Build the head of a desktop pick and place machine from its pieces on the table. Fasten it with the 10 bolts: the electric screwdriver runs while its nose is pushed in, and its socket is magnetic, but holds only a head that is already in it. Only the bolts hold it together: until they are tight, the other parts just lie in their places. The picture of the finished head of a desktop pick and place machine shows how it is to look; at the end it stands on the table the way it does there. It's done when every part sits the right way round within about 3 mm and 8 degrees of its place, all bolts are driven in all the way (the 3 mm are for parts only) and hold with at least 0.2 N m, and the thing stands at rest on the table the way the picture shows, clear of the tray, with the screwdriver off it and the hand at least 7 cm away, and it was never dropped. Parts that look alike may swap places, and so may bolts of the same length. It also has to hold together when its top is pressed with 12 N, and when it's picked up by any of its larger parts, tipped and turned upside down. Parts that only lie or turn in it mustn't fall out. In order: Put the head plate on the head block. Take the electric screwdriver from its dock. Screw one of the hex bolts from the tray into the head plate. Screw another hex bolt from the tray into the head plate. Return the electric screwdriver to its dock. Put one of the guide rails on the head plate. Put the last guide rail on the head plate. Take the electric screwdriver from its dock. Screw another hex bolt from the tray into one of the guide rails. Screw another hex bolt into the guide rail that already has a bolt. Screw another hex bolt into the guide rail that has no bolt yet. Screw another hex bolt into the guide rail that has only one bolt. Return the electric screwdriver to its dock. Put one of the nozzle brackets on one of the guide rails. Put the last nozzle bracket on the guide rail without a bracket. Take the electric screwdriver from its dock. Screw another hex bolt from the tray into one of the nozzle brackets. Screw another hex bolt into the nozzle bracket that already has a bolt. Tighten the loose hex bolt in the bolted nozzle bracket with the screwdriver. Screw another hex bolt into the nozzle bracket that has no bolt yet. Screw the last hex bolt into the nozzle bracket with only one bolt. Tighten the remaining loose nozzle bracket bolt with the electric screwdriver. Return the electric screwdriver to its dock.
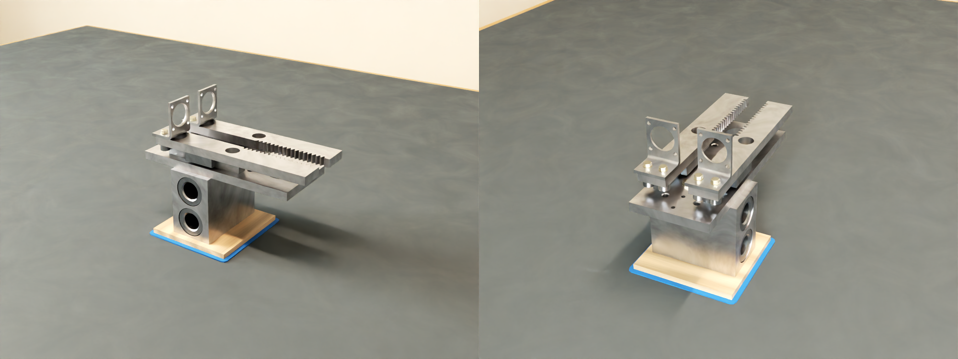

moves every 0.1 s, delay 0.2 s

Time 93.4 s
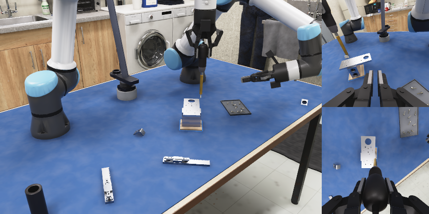C526 R536573506500600500600500494035 L586604527409531528536523591008

R487513494 L499508507489513493500
R495511498 L499508506489513494500
R499509500 L500508506488513494500
R500505500 L500509506489513493500
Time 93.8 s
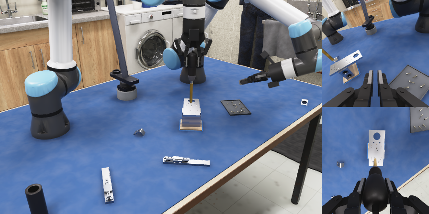C526 R530579503500600500600500494035 L586608530419545538555534576008

R500503500 L500509506489513493500
L500508506488513494500
L499508506488513493500
L499508506489513493500
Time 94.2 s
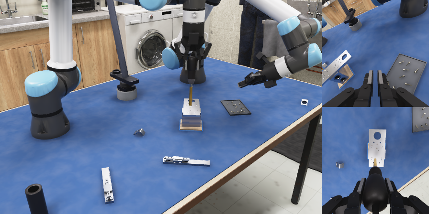C526 R530581503500600500600500494035 L586612532432559544572540557008

L500508507488513493500
L500508506488513494500
L500508506488513494500
L500509506488513493500
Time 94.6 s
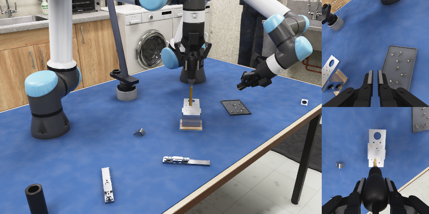C526 R530581503500600500600500494035 L586615535447572544584541535008

L500508506488513493500
L500508505488513493500
L500508505488512493500
L499508506488512494500
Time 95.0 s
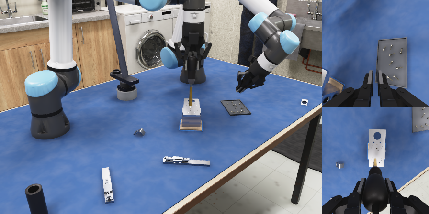C526 R530581503500600500600500494035 L586619538462584539592537510008

L500507506489513494500
L500507505488513493500
L500508505488513493500
L500508506488513494500
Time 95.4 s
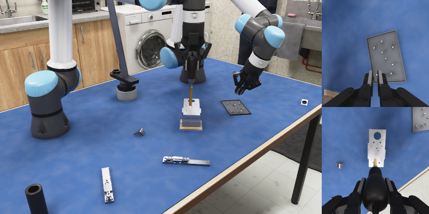C526 R530581503500600500600500494035 L586623540477593529595528486008

L499508506488513494500
L499508505488512493500
L500508505488512494500
L500508505489512494500
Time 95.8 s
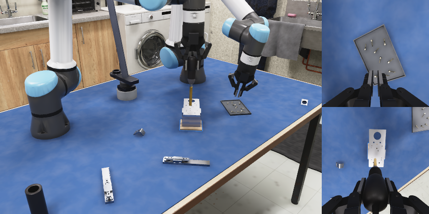C526 R530581503500600500600500494035 L586627542490598515592515464008

L500509504490510495500
L499511503492508496500
L499513502495505497500
L500514501
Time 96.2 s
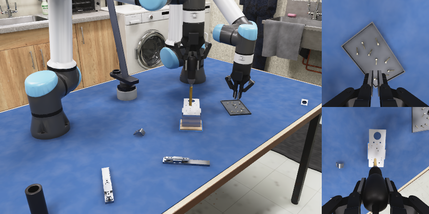C526 R530581503500600500600500494035 L586631544498600502586502448008

L500512501
L500507500
L500504500
R500499500
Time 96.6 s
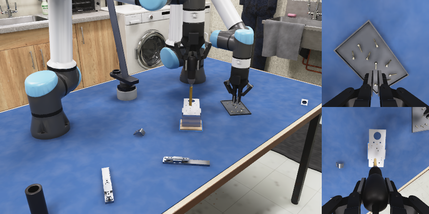C526 R530581503500600500600500494035 L586635544499600500585500447008

hold
hold
hold
hold
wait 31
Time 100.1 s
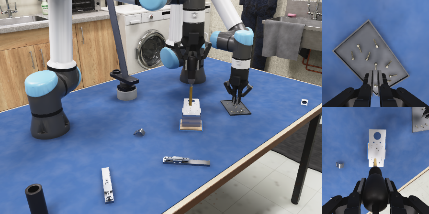C526 R530581503500600500600500494035 L586636544500600500585500447008

hold
hold
hold
hold
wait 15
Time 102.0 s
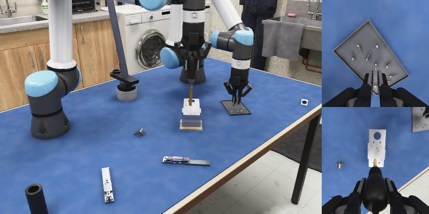C526 R530581503500600500600500494035 L586636544500600500585500447008

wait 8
L500501500
R500499499 L500504500500501500500
R500500499 L500507500
R500502499 L500509499500500499500
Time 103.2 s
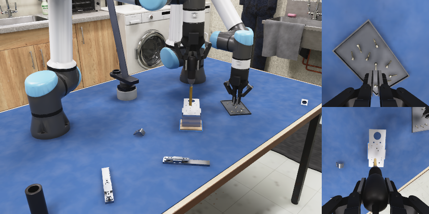C526 R530581503500600500600500494035 L586636544499600500585500447008

R500503500 L500509499
R500504500 L500509500
R500504500 L500507500
R500503500 L500504500
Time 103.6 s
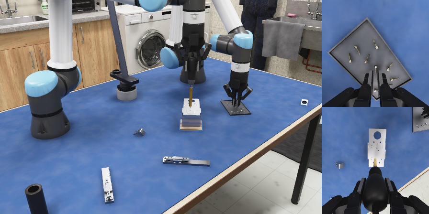C526 R530582503500600500600500494035 L586640544500600500585500447008

R500502500 L500502500
L500501500
hold
hold
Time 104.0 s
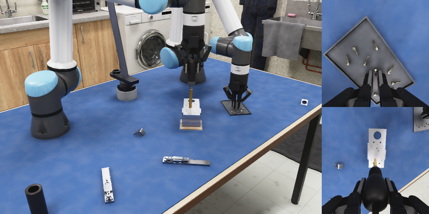C526 R530584503500600500600500494035 L586642544500600500585500447008

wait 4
R500500500
R500502500
R500505500
R500505500
R500503500
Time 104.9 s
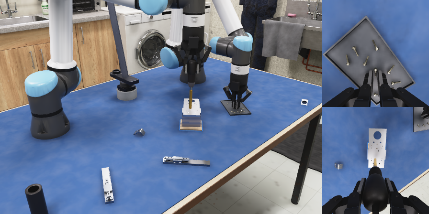C526 R530585503500600500600500494035 L586642544500600500585500447008

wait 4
R500504500
hold
L500500500500500500492
hold
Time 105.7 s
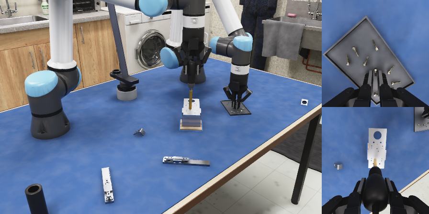C526 R530586503500600500600500494035 L586642544500600500585500447008

R500504500
hold
hold
hold
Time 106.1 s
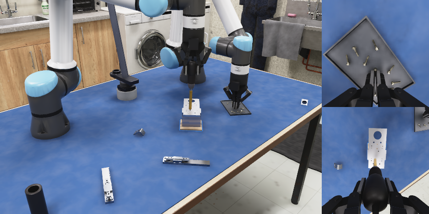C526 R530586503500600500600500494035 L586642544500600500585500447002

R500504500
hold
hold
hold
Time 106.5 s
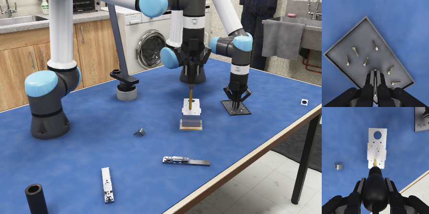C526 R530586503500600500600500494035 L586642544500600500585500447002

R499504500
hold
hold
R500504500
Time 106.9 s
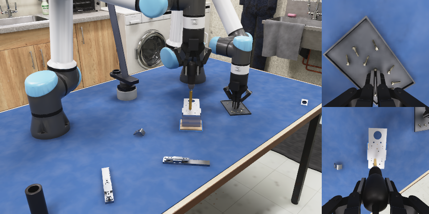C526 R530586503500600500600500494035 L586642544500600500585500447002

hold
hold
hold
R500504500
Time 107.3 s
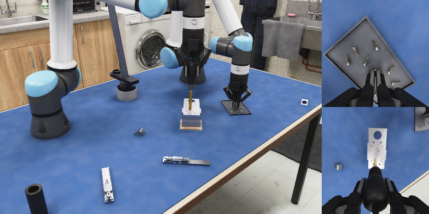C526 R530587503500600500600500494035 L586642544500600500585500447002

hold
hold
hold
R500504500
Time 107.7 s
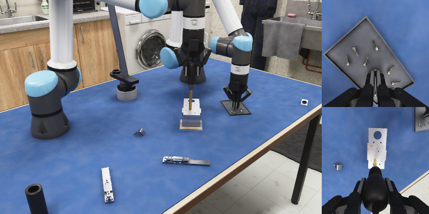C526 R530587503500600500600500494035 L586642544500600500585500447002

hold
hold
R499504500
hold
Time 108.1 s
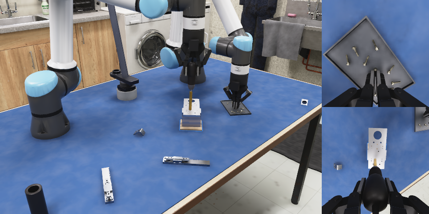C526 R530587503500600500600500494035 L586642544500600500585500447002

hold
R500504500
hold
R500504500
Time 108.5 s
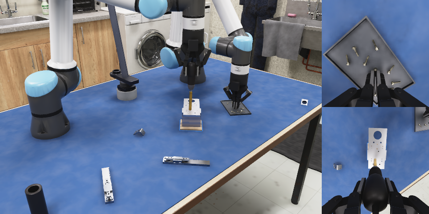C526 R530587503500600500600500494035 L586642544500600500585500447002

hold
hold
R500504500
hold
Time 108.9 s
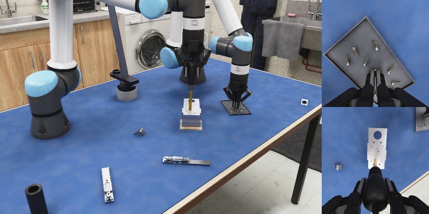C526 R530587503500600500600500494035 L586642544500600500585500447002

hold
hold
R499504500
hold
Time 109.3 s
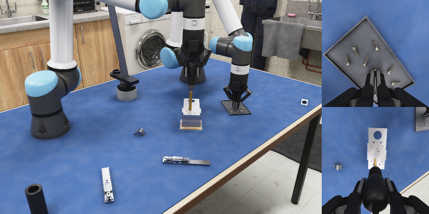C526 R530587503500600500600500494035 L586642544500600500585500447002

R500504500
hold
R500504500
hold
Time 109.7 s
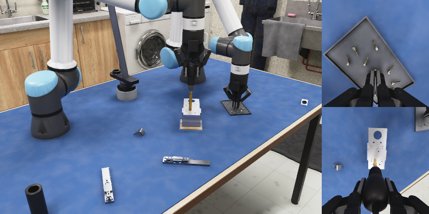C526 R530587503500600500600500494035 L586642544500600500585500447002

R500505500
hold
R500504500
hold
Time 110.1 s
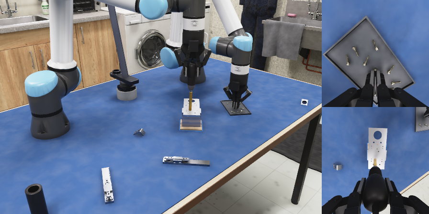C526 R530588503500600500600500494035 L586642544500600500585500447002

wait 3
L500498500
L500495500
L500489500
L500485499501499500500
L500483498503497502500
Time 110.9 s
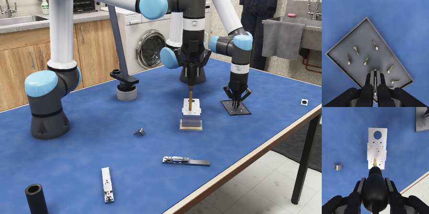C526 R530588503500600500600500494035 L586639544500600500585500447002

L499485498506494503500
L499487496509491504500
L499489495511489506500
L500491495511488506500
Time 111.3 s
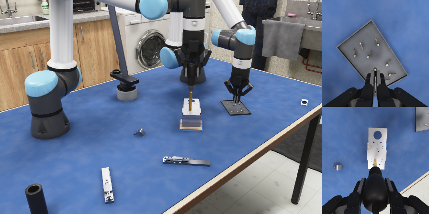C526 R530588503500600500600500494035 L585633543497600508589506454002

L500491495511487506500
L500491495512487506500
L499491495512487507500
L499491495512487507500
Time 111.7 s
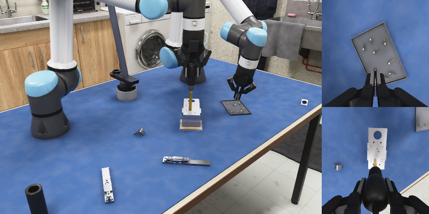C526 R530588503500600500600500494035 L585628541485596523595521475002

L499491495512487506500
L499491495511488506500
L500491494511488507500
L500491494512487507500
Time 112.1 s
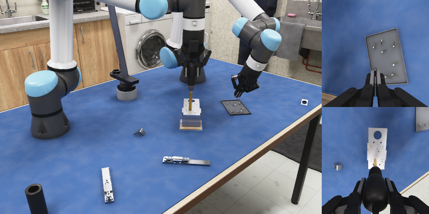C526 R530588503500600500600500494035 L585624539471589535595531498002

L499491494512487507500
L499491494512487506500
L499492494512487506500
L500492494511487507500
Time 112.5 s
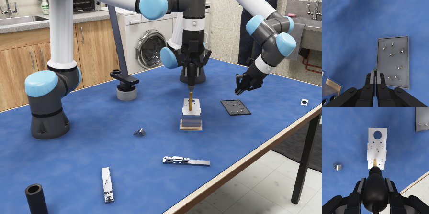C526 R530588503500600500600500494035 L584620536456579542590538522002

L499491495511487507500
L499491495512487507500
L499491494512487506500
L499491494511487507500
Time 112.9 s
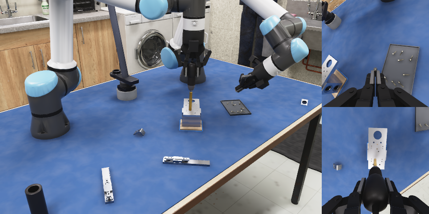C526 R530588503500600500600500494035 L584616534441567545580540545002

L499491494511487507500
L500491494512487507500
L500490494512487506500
L500491494511487506500
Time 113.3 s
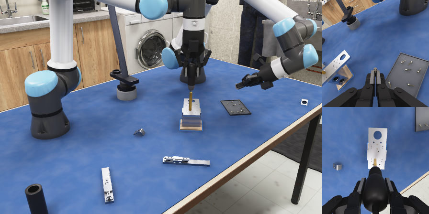C526 R530588503500600500600500494035 L583612531427554542565537566002

L499492493511487507500
L500491493512487507500
L500490493512487506500
L499490493511487506500
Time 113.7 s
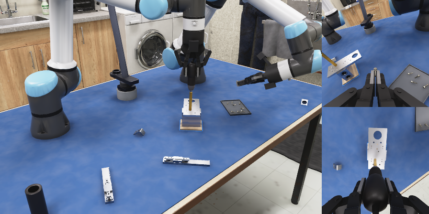C526 R530588503500600500600500494035 L583607528415540535548529583002

L499491494511487507500
L500491494511486507500
L500491493511486506500
L500491493511487506500
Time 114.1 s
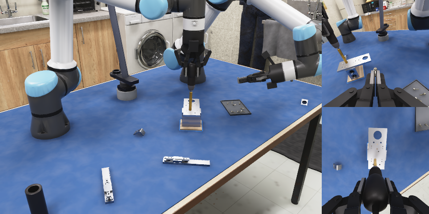C526 R530588503500600500600500494035 L583603525406527523528517594002

L499492494511488506500
L497493496509491505500
L494495497506493503500
L492498499503496502500
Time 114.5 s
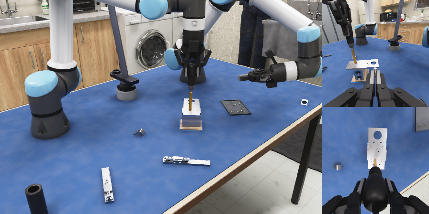C526 R530588503500600500600500494035 L582599523402516510511503599002

L491501500
L492502500
L494501500
hold
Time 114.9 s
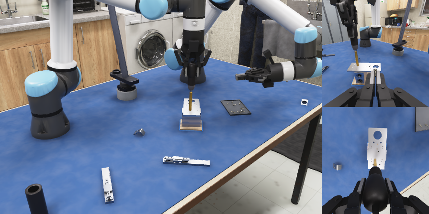C526 R530588503500600500600500494035 L579599522401514507507500600002

hold
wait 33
R499503500
R499501500
R500501500
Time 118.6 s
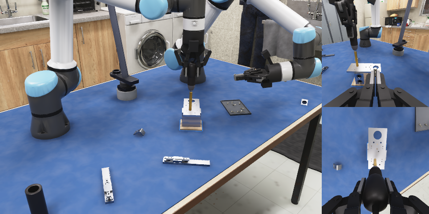C526 R530587503500600500600500494035 L578599522401514507507500600002

R500501500
R500501500
hold
R500501500
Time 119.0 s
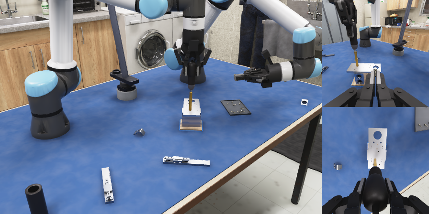C526 R530587503500600500600500494035 L578599522401514507507500600002

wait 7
R500503500
R500504500
hold
R499503500
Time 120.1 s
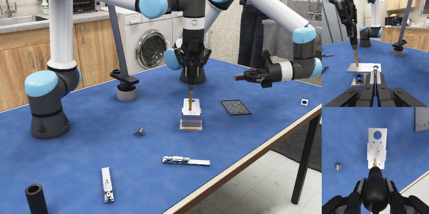C526 R530587503500600500600500494035 L578599522401514507507500600002

hold
hold
R500503500
hold
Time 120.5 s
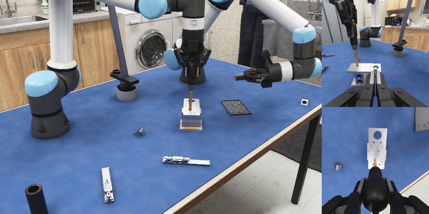C526 R530587503500600500600500494035 L578599522401514507507500600002

hold
R500504500
hold
R500504500
hold
R500504500
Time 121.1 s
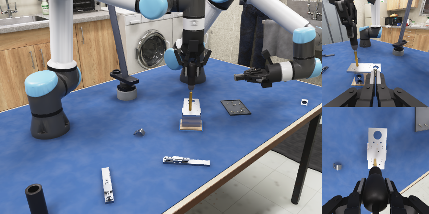C526 R530587503500600500600500494035 L578599522401514507507500600002

R500505500
hold
hold
hold
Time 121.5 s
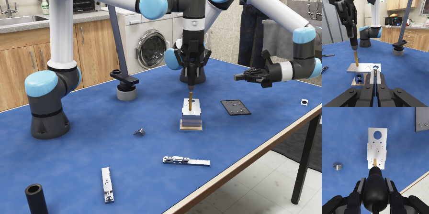C526 R530588503500600500600500494035 L578599522401514507507500600002

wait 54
R499502500
R499500500
R500496500
R500491500
R501485501
